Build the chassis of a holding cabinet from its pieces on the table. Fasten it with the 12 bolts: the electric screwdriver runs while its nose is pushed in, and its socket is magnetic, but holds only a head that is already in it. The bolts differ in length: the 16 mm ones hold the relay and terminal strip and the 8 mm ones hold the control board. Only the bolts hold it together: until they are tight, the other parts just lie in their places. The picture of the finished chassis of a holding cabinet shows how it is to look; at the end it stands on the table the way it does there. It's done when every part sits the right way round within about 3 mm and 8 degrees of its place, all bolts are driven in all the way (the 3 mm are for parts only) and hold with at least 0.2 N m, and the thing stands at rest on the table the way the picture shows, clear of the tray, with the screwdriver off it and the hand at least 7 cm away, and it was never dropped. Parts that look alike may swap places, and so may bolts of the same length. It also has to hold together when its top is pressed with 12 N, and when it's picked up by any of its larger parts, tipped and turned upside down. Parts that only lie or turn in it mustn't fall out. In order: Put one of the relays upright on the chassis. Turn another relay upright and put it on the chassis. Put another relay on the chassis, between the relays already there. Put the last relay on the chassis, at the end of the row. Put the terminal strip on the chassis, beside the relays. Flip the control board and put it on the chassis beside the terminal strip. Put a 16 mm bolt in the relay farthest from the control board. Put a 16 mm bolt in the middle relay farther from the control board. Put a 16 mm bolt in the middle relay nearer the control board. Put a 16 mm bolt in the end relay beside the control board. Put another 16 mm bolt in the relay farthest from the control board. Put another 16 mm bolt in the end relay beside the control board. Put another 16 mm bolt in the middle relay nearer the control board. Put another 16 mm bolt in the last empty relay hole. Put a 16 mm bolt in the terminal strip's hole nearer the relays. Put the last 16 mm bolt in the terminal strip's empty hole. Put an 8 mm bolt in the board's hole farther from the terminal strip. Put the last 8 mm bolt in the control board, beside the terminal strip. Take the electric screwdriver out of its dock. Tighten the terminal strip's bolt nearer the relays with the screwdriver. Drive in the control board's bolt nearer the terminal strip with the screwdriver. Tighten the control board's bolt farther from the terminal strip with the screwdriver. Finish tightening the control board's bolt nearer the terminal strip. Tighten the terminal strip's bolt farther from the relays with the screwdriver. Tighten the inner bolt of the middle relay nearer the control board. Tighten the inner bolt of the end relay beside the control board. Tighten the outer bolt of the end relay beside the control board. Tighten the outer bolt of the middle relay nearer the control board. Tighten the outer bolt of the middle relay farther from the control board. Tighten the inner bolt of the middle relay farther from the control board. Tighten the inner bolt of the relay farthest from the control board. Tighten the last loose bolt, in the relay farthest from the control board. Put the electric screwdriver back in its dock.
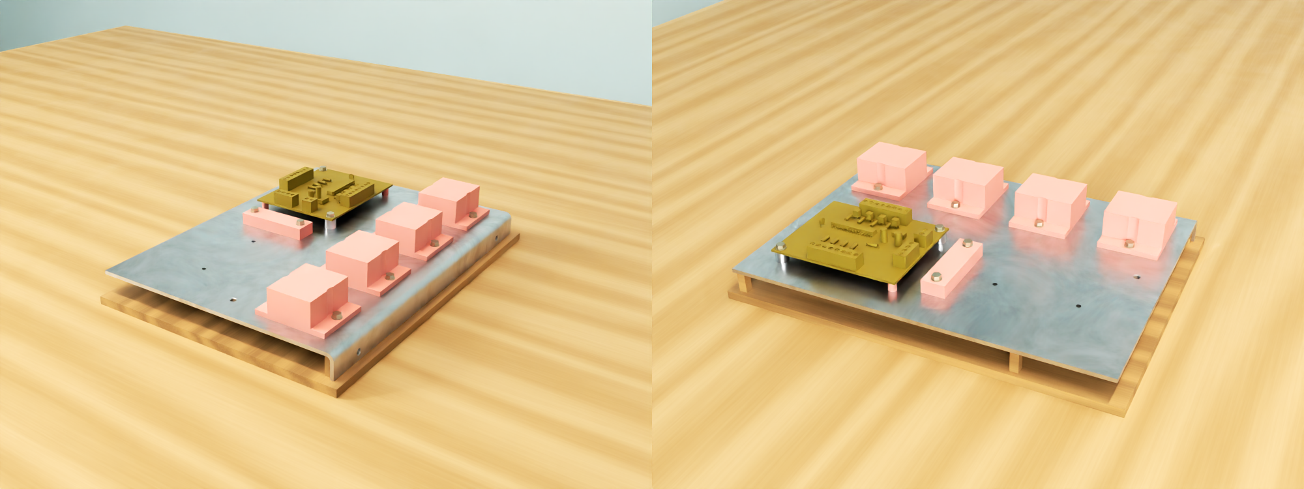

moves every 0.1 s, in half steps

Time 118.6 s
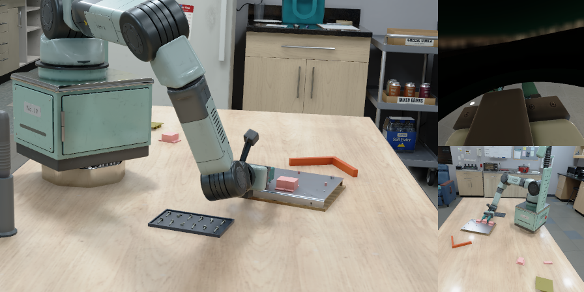C514 R531611647537516591407500538040e474527587

hold
hold
hold
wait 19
R498502499501500498500
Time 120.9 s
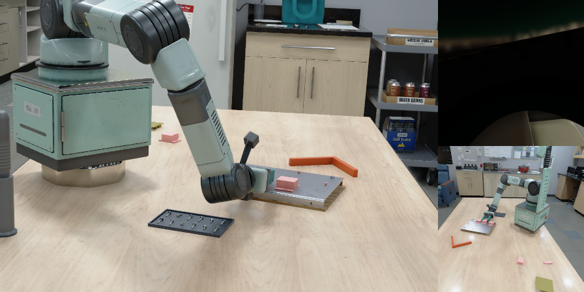C514 R531612647537517591407500538040e474528587

R498504499
R498506499
hold
R500504500
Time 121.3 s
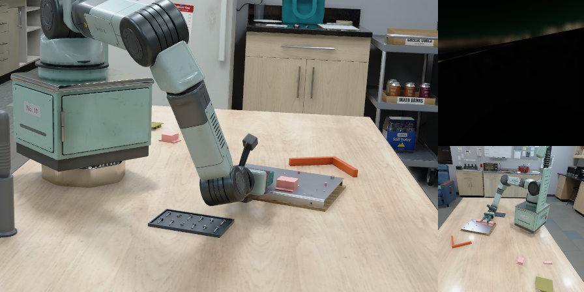C514 R531613647537516591407501538040e474530587

R500504500
R500504500
R500504500
hold
hold
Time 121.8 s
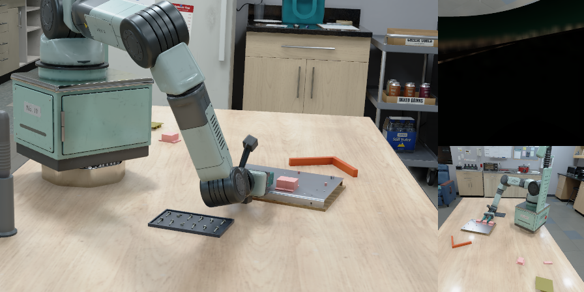C514 R531613647537516591407501538040e474530587

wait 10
R500502500
R500500500498500499515
R500500500498500499510
hold
hold
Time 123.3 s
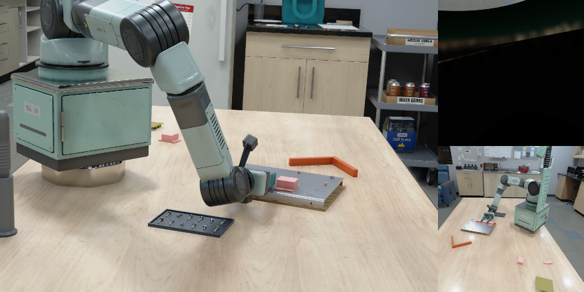C514 R531613647537516591407501538050e474530587

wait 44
R500498500
R501486498
R500470500
R496446507498498499500
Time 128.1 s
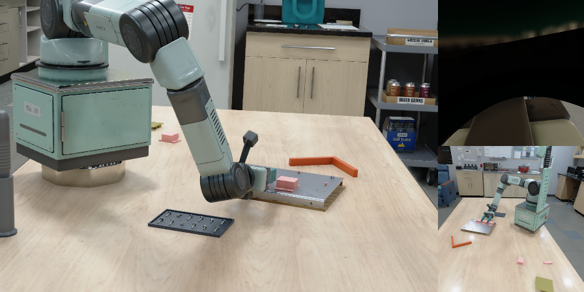C514 R531610647537516591407501538050e474527586

R494434521495494497500
R490452555485482495500
R482478589478472491500
R477492603474470489500
